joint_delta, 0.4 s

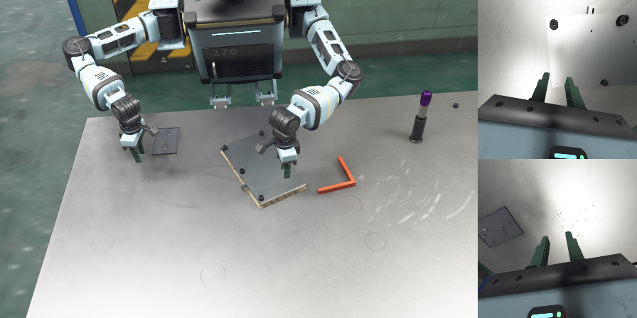R joints 119 64 -102 106 -91 80 -37, 480 -356 123, 0 0 -100, 98 -18 0, 32. L joints 100 22 -73 76 -108 96 -30, 590 131 115, 1 0 -100, -99 -16 -1, 32. Torso joints 409. Base. Camera 1689 45 1287, -70 -4 -71, 2 100 -8

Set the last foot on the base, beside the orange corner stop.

R500500500501499500500500 L491650530660542535507500 B500500500
